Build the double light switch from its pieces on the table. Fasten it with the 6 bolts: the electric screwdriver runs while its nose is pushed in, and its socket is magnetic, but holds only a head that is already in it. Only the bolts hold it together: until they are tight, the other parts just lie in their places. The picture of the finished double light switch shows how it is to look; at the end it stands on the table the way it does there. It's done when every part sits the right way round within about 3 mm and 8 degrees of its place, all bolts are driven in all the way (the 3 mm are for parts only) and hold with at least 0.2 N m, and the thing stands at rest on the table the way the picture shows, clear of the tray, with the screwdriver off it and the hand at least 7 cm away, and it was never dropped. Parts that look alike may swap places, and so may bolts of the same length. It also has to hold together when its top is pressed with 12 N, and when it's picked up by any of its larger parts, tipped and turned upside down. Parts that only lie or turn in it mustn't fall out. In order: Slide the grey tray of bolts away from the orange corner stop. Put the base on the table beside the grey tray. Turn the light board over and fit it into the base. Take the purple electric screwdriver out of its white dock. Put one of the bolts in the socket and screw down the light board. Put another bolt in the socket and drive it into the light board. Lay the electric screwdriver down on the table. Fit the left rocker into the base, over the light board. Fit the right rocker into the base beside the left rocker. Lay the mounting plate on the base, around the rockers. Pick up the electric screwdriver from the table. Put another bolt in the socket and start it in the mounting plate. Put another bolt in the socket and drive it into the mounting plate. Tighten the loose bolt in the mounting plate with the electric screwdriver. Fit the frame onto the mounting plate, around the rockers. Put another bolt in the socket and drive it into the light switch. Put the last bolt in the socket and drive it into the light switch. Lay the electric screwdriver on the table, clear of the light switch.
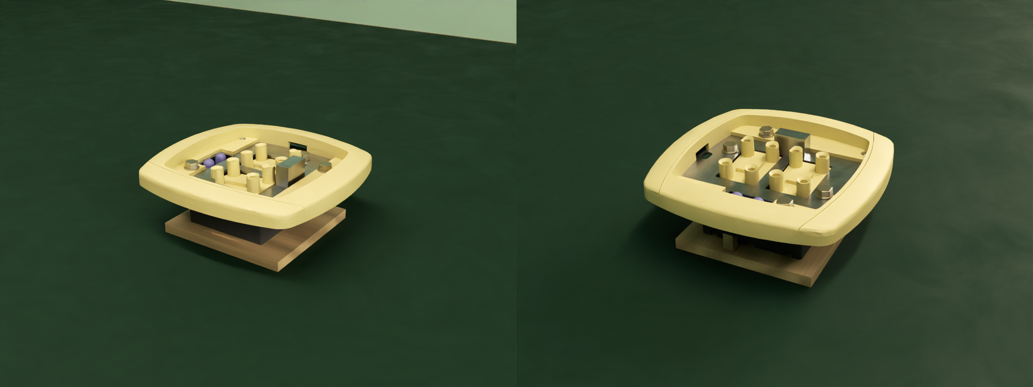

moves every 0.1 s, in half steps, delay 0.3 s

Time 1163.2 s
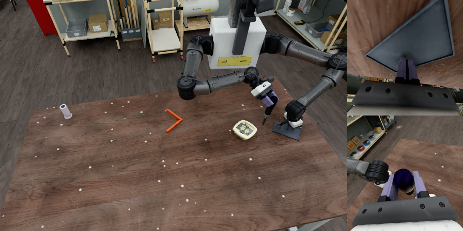C548 R622700449559542432425499434037e514695471 L668761457525597507473501596003e714680498

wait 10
L501500498
hold
L496486499
L488460497
L487456494
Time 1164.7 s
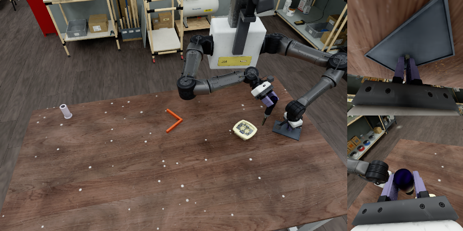C548 R622700449559542432425499434037e514695471 L668761457525597507473501596010e714680498

L493476496
hold
hold
hold
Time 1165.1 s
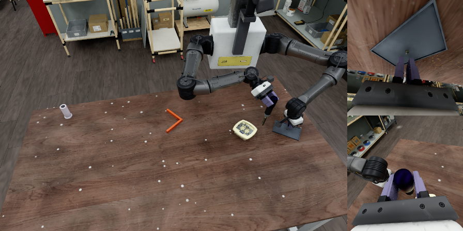C548 R622700449559542432425499434037e514695471 L666755457525597506473501596010e713677498

hold
hold
hold
hold
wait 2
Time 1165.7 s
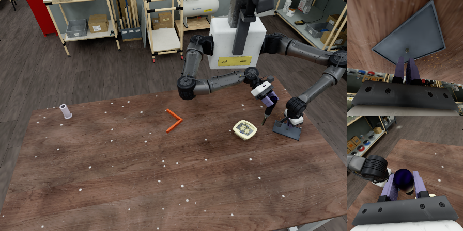C548 R622700449559542432425499434037e514695471 L666754457525597507473501596010e713677498

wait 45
L500502500
L502508501
L504516501
L506524502
L508526502
L505522504
L504516501
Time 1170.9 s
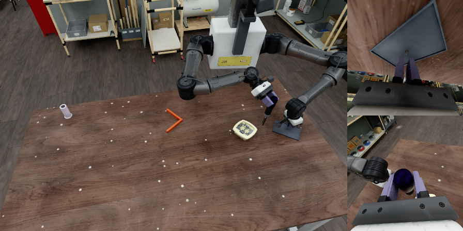C548 R622700449559542432425499434037e514695471 L667758457525597506473501596010e714678498

L502510501
L502506501
hold
hold
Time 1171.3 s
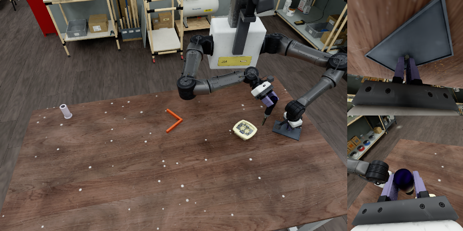C548 R622700449559542432425499434037e514695471 L668762457525597507473501596010e714680497

L502502501500498500490
hold
hold
hold
hold
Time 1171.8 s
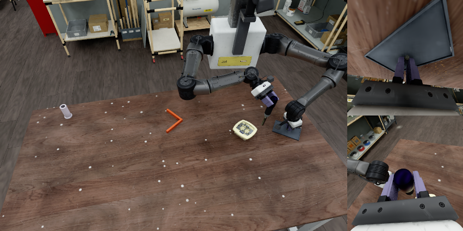C548 R622700449559542432425499434037e514695471 L668762458524597507472501596010e714680498

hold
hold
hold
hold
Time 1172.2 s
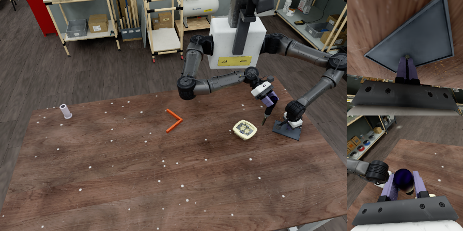C548 R622700449559542432425499434037e514695471 L668762458524597507472501596003e714680498

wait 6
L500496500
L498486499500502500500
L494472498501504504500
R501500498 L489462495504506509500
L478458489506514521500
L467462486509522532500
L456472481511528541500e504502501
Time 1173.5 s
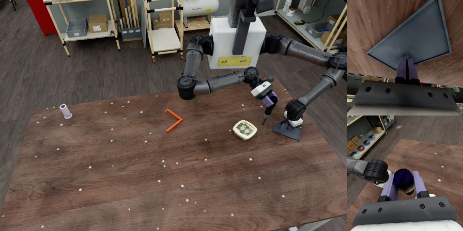C548 R622700449559542432425499434037e514695471 L667757457523597507474499597003e715678499

L450482479512532545500
L446488478513534548500
L447490480515534548500
R500496500500500500500 L447490480515534550500
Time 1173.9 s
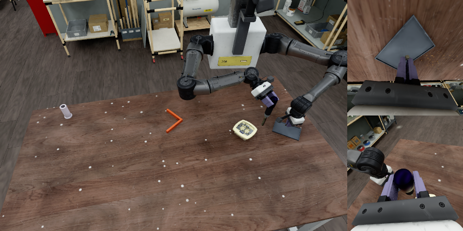C548 R622700449559542432425499434037e514694471 L660750454499599512493488599003e716679499

L449492481513534550500
L449492481513534548500
L449494481513534548500
L449502483513534550500
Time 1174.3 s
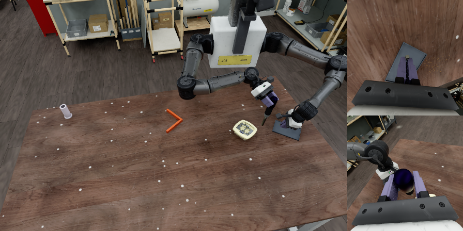C548 R622700449559543432425499434037e514694471 L649748449469591527525480595003e712687496

L451512484513534548500
L453522484514534546500
L455528489512530543500
L458528500509522534500
